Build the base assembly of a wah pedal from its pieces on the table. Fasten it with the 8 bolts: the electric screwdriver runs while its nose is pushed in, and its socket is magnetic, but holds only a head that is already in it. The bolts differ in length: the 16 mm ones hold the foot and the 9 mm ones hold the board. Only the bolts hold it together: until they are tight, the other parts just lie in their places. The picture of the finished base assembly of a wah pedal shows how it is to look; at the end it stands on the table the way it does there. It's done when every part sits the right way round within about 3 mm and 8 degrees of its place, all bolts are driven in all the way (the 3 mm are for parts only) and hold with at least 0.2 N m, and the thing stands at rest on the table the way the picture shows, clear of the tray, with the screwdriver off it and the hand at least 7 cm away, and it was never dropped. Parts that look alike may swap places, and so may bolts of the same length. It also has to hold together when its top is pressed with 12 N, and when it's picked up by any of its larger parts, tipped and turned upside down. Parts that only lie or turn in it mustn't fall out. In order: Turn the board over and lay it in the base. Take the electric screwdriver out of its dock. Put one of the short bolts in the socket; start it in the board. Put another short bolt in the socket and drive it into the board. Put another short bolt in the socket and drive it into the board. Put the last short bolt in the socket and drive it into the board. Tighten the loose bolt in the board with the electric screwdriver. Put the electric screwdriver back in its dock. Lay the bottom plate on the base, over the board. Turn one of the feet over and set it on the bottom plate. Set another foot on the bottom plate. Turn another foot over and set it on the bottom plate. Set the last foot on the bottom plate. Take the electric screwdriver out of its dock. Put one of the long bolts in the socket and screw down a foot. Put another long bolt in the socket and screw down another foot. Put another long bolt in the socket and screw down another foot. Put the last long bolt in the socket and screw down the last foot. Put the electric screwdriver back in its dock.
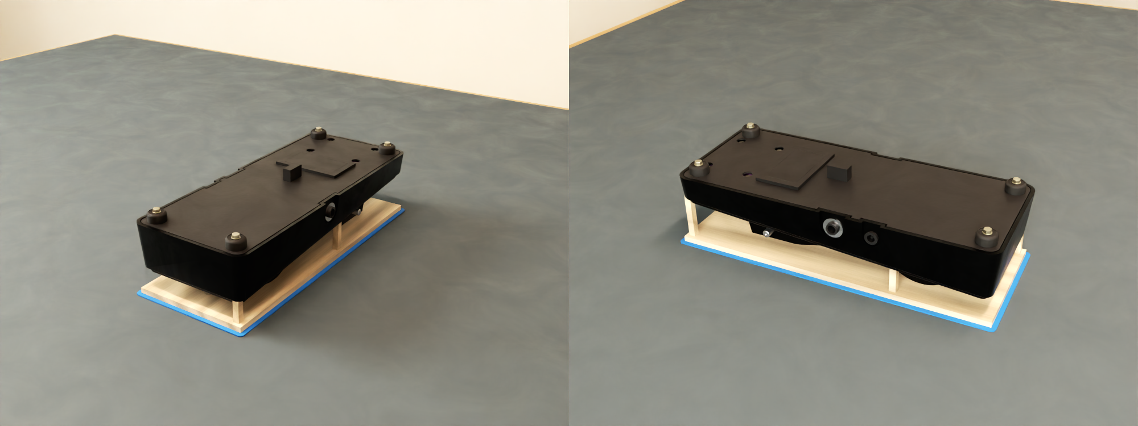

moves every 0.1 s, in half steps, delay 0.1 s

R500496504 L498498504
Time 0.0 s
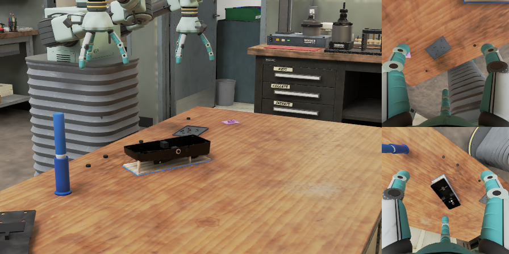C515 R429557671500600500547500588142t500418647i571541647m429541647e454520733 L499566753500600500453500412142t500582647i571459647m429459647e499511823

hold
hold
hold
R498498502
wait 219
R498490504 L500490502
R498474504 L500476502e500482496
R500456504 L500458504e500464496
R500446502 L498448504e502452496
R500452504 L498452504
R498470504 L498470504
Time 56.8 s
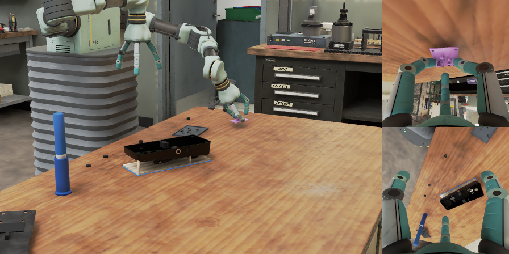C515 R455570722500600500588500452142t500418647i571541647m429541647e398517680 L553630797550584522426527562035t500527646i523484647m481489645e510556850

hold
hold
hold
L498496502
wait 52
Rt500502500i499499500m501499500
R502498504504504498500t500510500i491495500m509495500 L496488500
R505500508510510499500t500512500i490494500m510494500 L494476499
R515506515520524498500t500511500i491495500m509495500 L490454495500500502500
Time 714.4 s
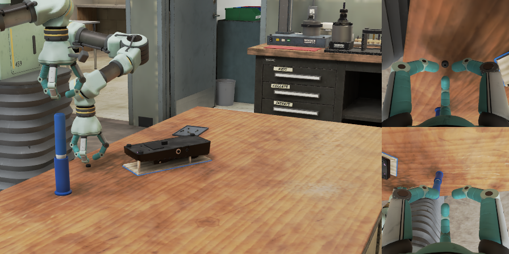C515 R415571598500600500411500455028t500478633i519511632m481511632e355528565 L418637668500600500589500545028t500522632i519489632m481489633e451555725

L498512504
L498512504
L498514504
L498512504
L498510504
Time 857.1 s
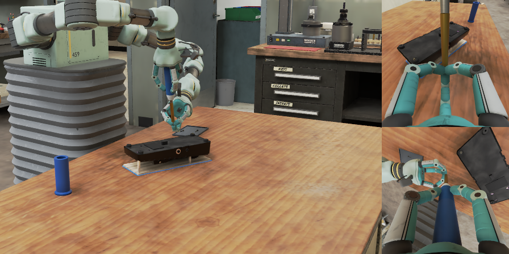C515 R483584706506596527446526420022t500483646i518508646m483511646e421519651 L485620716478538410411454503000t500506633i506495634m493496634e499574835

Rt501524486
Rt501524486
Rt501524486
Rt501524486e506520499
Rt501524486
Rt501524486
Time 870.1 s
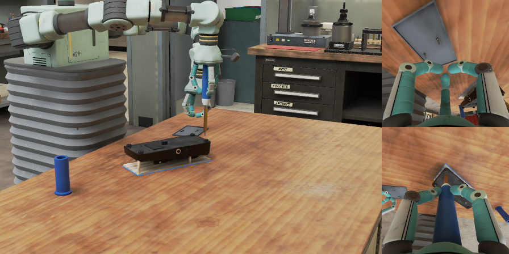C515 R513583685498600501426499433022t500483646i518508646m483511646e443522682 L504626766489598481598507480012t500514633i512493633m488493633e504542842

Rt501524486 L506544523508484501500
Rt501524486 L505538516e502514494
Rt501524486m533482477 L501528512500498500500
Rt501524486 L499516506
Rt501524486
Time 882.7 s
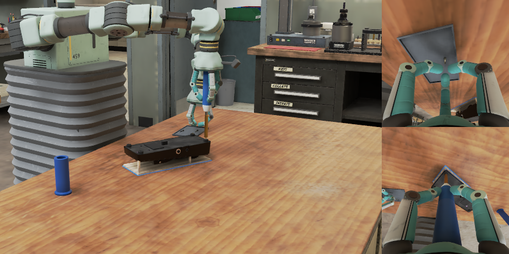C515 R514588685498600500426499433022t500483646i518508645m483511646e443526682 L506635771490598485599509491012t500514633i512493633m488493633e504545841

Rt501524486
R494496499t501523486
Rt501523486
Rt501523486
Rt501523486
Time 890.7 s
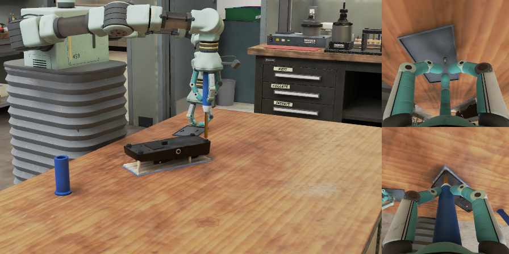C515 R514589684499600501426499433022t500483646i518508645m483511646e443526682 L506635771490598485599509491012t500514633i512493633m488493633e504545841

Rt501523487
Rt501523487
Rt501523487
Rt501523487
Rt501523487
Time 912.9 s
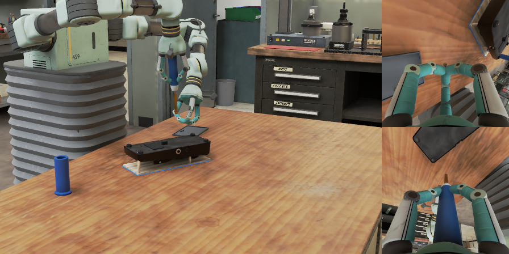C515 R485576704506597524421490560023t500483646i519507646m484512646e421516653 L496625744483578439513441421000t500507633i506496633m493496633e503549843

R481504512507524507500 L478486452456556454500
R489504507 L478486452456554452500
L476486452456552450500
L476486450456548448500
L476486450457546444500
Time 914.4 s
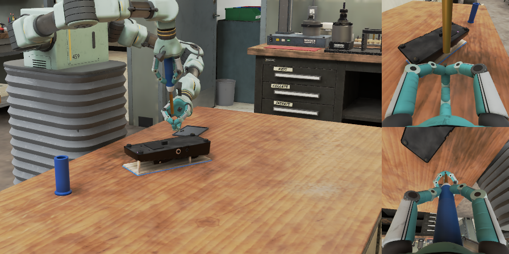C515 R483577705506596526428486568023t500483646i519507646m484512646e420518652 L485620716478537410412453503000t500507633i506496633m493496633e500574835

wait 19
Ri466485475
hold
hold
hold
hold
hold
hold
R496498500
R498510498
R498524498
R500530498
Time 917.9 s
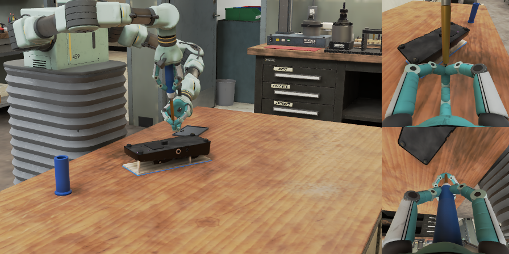C515 R483582706506596526428486568023t500483646i519507646m484512646e421521651 L485620716478537410412453502000t500507633i506496633m493496633e500574835

R498496500
hold
hold
R496496500
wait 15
Rt501524487
hold
hold
R496500500
R496504502
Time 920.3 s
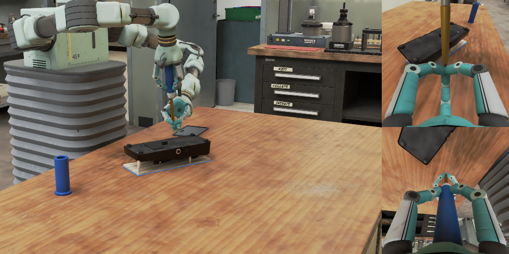C515 R483582706506596526428486568023t500483646i519507646m484512646e421521651 L485620716478537410412453502000t500507633i506496633m493496633e500574835

R498508502
R498506502
R498506502
R498502500
R498496500
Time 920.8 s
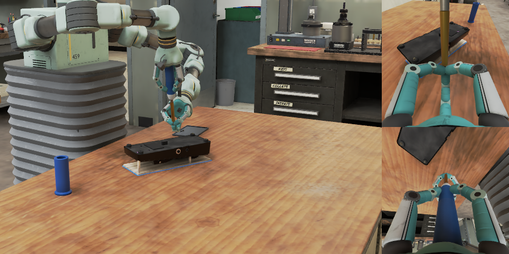C515 R484584706506596527428486568023t500483646i519507646m484512646e421522651 L485620716478537410412453502000t500507633i506496633m493496633e500574835

hold
R496496502
R496498504
R494498503
R494498501
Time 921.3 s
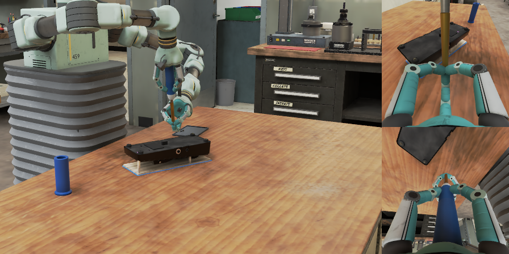C515 R484584706506596526428486568023t500483646i519507646m484512646e422522651 L485620716478537410412453502000t500507633i506496633m493496633e500574835

R494498498
R494498496t501524486
R496498496
R498498496
R500498498
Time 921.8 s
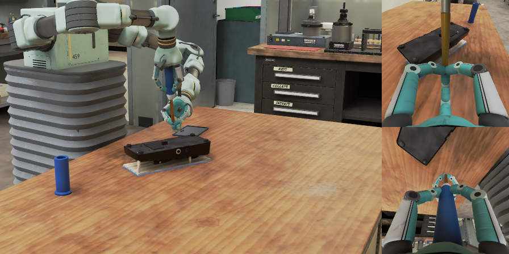C515 R483584706506596527428486568023t500483646i519507646m484512646e421522651 L485620716478537410412453502000t500507633i506496633m493496633e500574835

R502498502
R500496504
R498496506
R494496505
R492496503
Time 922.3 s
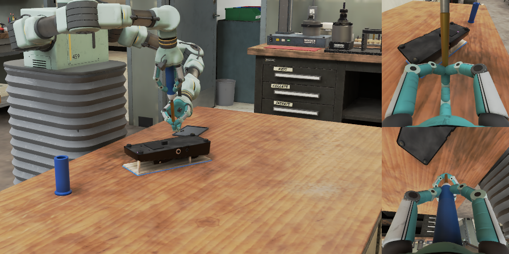C515 R484584706506596526428486568023t500483646i519507646m484512646e422522652 L485620716478537410412453502000t500507633i506496633m493496633e500574835

R490498499
hold
R495500494t501524486
R499498494t501524486
R501498494t501524486
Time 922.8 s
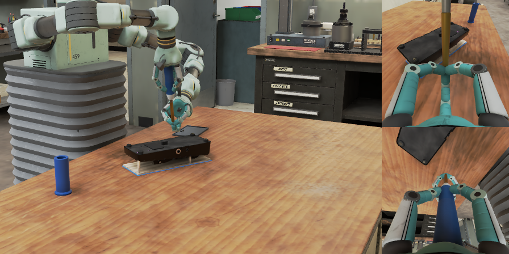C515 R483584706506596526428486568023t500483646i519507646m484512646e421522651 L485620716478537410412453502000t500507633i506496633m493496633e500574835

R504498498500496500500t501524486
R504498502498482496500t501524486
R501496506497468492500
R497496508495458488500t501524486 Lt500496498
R493494507497456486500t501524486
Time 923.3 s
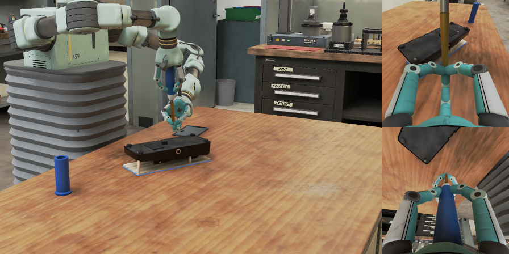C515 R484584706505596527420488559023t500483646i519507646m484512646e422522652 L485620716478537410412453502000t500507633i506496633m493496633e500574835

R490496505497456486500t501524486
R490498499497456486500t501524486
R494498498497456486500t501524486
R496498498497452486500t501524486
R498498500497442484500t501524486
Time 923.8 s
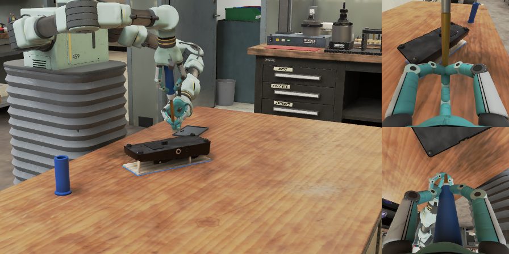C515 R483584706507596526404499529023t500483646i519507646m484512646e421522651 L485620716478537410412453502000t500507633i506496633m493496633e500574835

R496498500496430482500t501524486
R496498500496424480500t501524486
R496498500496422480500t501524486
R496498502496422480500t501524486
R494498501496422480500t501524486
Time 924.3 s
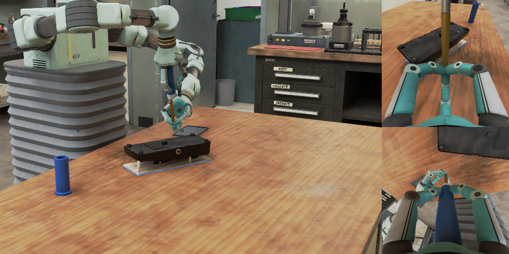C515 R483584706506596527403512477023t500483646i519507646m484512646e421522651 L485620716478537410412453502000t500507633i506496633m493496633e500574835

R494498501494422477500t501524486
R494498499496422478500t501524486
R494496499496422478500t501524486
R494498499496428482500t501524486
R496498500497452488500t501524486
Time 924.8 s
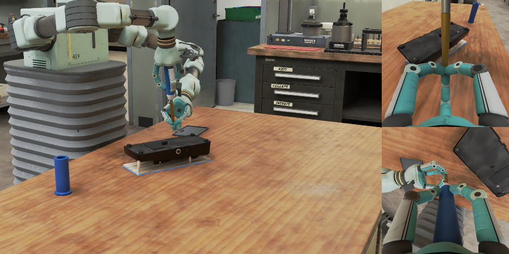C515 R483584706506596527435524428023t500483646i519507646m484512646e421522651 L485620716478537410412453502000t500507633i506496633m492496633e500574835

R496498500t501524486
Rt501524486
Rt501524486
Rt501524486
Rt501524486e506512501
Rt501524486
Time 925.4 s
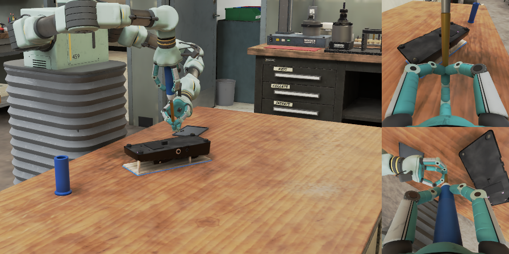C515 R483584706506596527448526419023t500483646i519507646m484512646e421522651 L485620716478537410412453502000t500507633i506496633m492496633e500574835

Rt501524486
Rt501524486
Rt501524486
Rt501524486
Rt501524486
Rt501524486 Lm505503497
Rt501524486i465485475 Lt500497498i497504497m504502498
Rt501524486 Li498504497m503502498
Rt501524486 Lt500498499i498503498
Rt501524486 Lm503501498
R496494500t501524486
R496490498t501524486 Lm502501499
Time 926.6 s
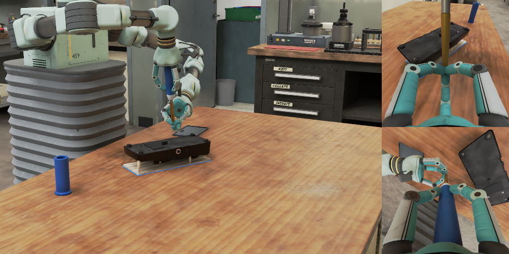C515 R483584706506596527447526419023t500483646i519507646m484512646e421523651 L485620716478537410412453502000t500508633i506496633m492496633e500574835

R494486498t501524486 Li499502499
R494480496500502502500t501524486
R495472494500516504500t501524486 Lt500498499
R497468492501530508500t501524486 Li498501498
R497468492503542510500t501524486
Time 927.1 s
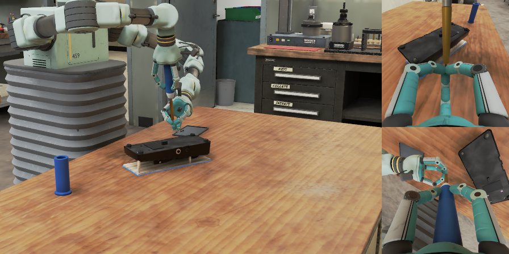C515 R483581706506596527443525421023t500483646i519507646m484512646e420520650 L485619716478537410412453502000t500508633i507497634m493496633e500574835

R497472494503540512500t501524486
R496482496501528508500t501524486
Rt501524486
Rt501524486
R496496500500500500500t501524486m531481476
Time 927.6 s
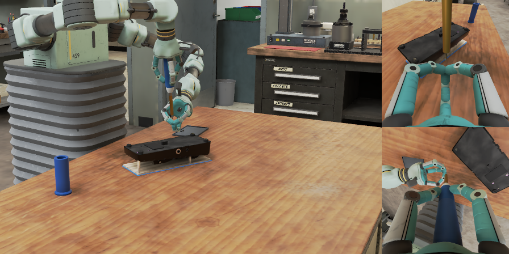C515 R483577704506596527426522436023t500483646i519507646m484512646e420519651 L485620716478537410412453502000t500507633i507496633m493496633e500574835

Rt501524486
Rt501524486
Rt501524486
Rt501524486
Rt501524486
Rt501524486
Rt501524486
Rt501524486
Rt501524486
Rt501524486
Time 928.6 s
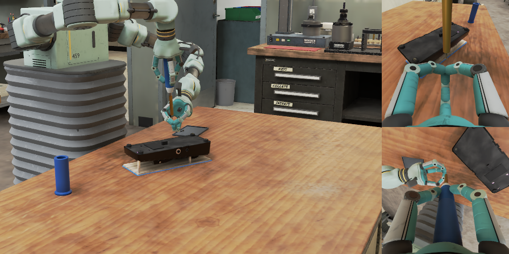C515 R482577704505596527426522436023t500483646i519507646m484512646e420519651 L485620716478537410412453502000t500507633i507496633m493496633e500574835

Rt501524486
Rt501524486
Rt501524486
Rt501524486m531481477
Rt501524486
Rt501524486
Rt501524486
Rt501524486
Rt501524486
Rt501524486
Rt501524486
Rt501524486
Rt501524486
Rt501524486
Rt501524486
Rt501524486
Rt501524486
Rt501524486
Rt501524486
Rt501524486
Rt501524486
Rt501524486
Rt501524486
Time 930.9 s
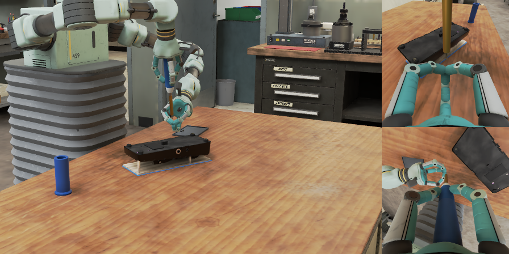C515 R482577704505596527426522436023t500483646i519507646m484512646e420519651 L485620716478537410412453502000t500507633i507496633m493496633e500574835

Rt501524486
Rt501524486
Rt501524486
Rt501524486
Rt501524486
Rt501524486
Rt501524486
Rt501524486
Rt501524486
Rt501524486
Rt501524486
Rt501524486
Rt501524486
Rt501524486
Rt501524486
Rt501524486
Rt501524486i465486475
Rt501524486
Rt501524486
Rt501524486
Rt501524486i465485475
Rt501524486
Rt501524486
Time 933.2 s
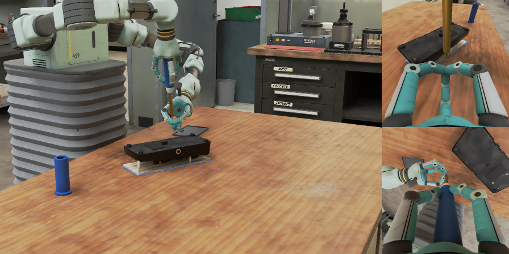C515 R482577704505596527426522436023t500483646i519507646m484512646e420519651 L485620716478537410412453502000t500507633i507496633m493496633e500574835

Rt501524486
Rt501524486
Rt501524486
Rt501524486
Rt501524486
Rt501524486
Rt501524486
Rt501524486
Rt501524486
Rt501524486
Rt501524486
Rt501524486
Rt501524486
Rt501524486
Rt501524486 L496496502t500499499
Rt501524486 L499492512t500502499i500499499m499500499
R494496498t501524486 L500488524502498502500t500505499i503498499m497498499
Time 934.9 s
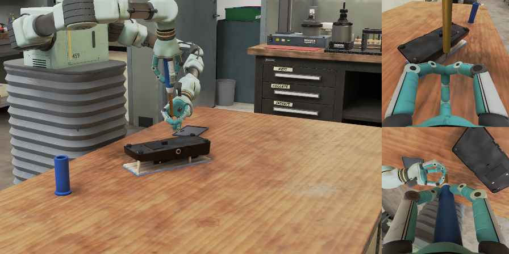C515 R483577704505596527426522436023t500483646i519507646m484512646e420519651 L485619716478537410412453502000t500508633i507496633m493496633e499574836

R489496491t501524486 L505484541507496511500t500506500i505497500m495497500
R478496480496500500500t501524486 L504484549516490521500t500505500
R463498465492500501500t501524486 L505486555527484534500i503498500
R448502449490500503500t501524486 L502490552537476543500e521416516
R435504434486500505500t501524486 L502494548542470550500e522416506
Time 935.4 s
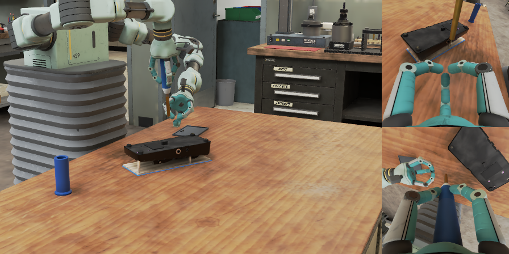C515 R478578700505597523426519435023t500483646i519507646m484512646e415518647 L487617727478545414422439488012t500514633i512493633m488493633e500565843

R428506426484500505500t501524486 L500498544544466554500
R422506419481500506500t501524486 L500502542547460556500
R421508417479500506500t501524486 L500502544547456556500e504462504
R421510417479500506500t501524486 L500504544550452554500
R424510419479500506500t501524486 L502504544550448552500
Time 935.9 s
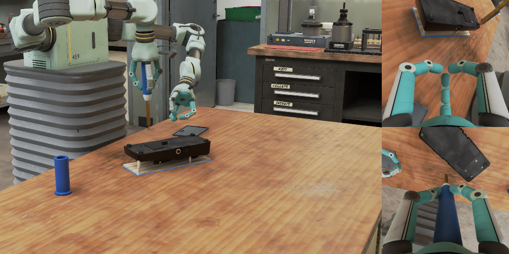C515 R462580682501599510426508433022t500483646i519507646m484512646e402514639 L488619737479564426460425446012t500514633i512493632m488493633e502553845

R434510430484500505500t501524486 L500504542550446550500
R447510443486500505500t501524486 L500502542548442548500
R463508461t501524486 L500504544548440544500
R476504476t501524486 L502504544547438540500
R487500489t501524486 L502504544547436538500e507480489
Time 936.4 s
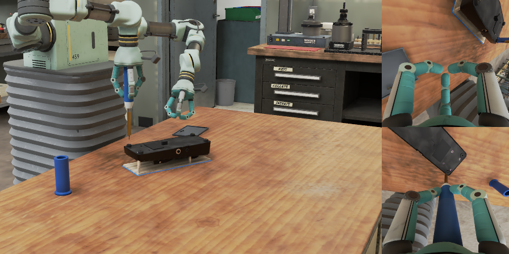C515 R451583670498600501426499433022t500483646i519507646m484512646e392513635 L489621747482581444515446417012t500514633i512493632m488493633e501550846

R492498497498500500500t501524486 L502504544547434534500
Rt501524486 L500504544547432532500
Rt501524486 L500504544546432528500
Rt501524486 L500506544544430524500
Rt501524486 L500506542545428520500
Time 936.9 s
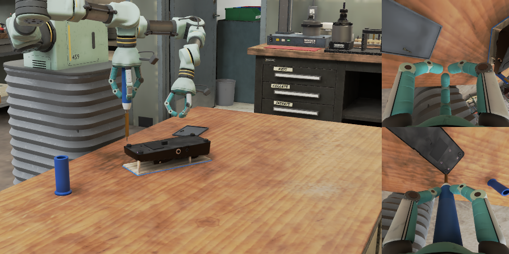C515 R450583670498600500426499433022t500483646i519507646m484512646e391513635 L490623757484592465565484426012t500514633i512493632m488493633e503546844

R498496500t501524486 L500508542543430516500
Rt501524486 L500514542541434511500
Rt501524486 L503526540533444509500e508500481
Rt501524486 L501536536526456504500
Rt501524486 L501546530516472503500
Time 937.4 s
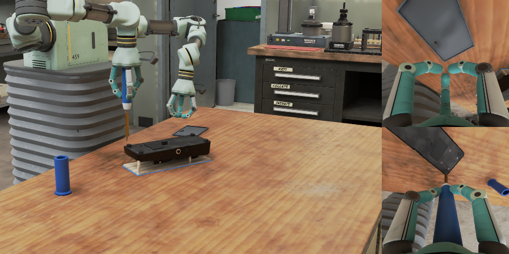C515 R451583670498600500426499433022t500483646i519507646m484512646e391513635 L491627766487598485592507462012t500514633i512493632m488493633e504546841

Rt501524486 L500546526508486501500
Rt501524486 L500540518504494500500
Rt501524486 L499526512
Rt501524486 L498514506
Rt501524486
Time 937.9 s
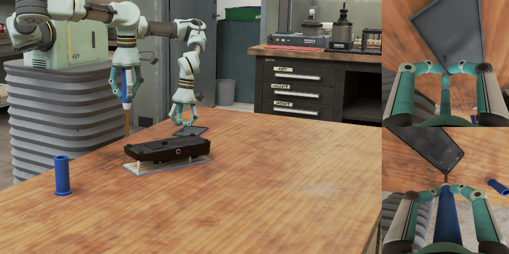C515 R451583670498600500426499433022t500483646i519507646m484512646e391513635 L491635770487598488594509469012t500514633i512493632m488493633e503550841

Rt501524486
Rt501524486
Rt501524486
Rt501524486
Rt501524486
Rt501524486
Rt501524486
Rt501524486
Rt501524486
Rt501524486
Rt501524486
Rt501524486
Rt501524486
Rt501524486
Rt501524486
Rt501524486
Rt501524486
Rt501524486
Rt501524486
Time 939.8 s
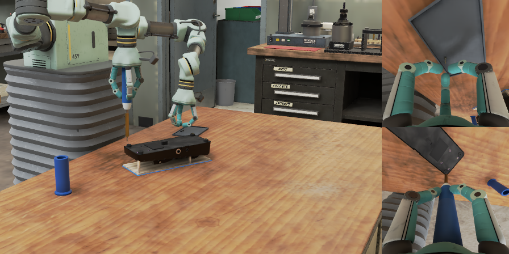C515 R451583670498600500426499433022t500483646i519507646m484512646e391513635 L491636770487598488594509468012t500514633i512493632m488493633e503550842

R500498500t501524486
R502502500t501524486
R504506500t501524486m531482477
R504506500t501524486
R502504500t501524486
Rt501524486
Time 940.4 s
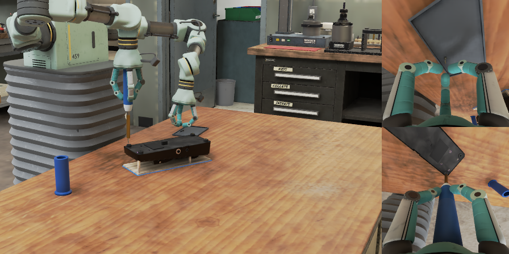C515 R452585670498600500426499433023t500483646i519507646m484512646e392514635 L491636770487598488594509468012t500514633i512493632m488493633e503550842

Rt501524486
Rt501524486
Rt501524486
Rt501524486
Rt501524486
Rt501524486
R498496500t501524486
Rt501524486
R498498500t501524486
R498500500t501524486m531481477
R498502500t501524486
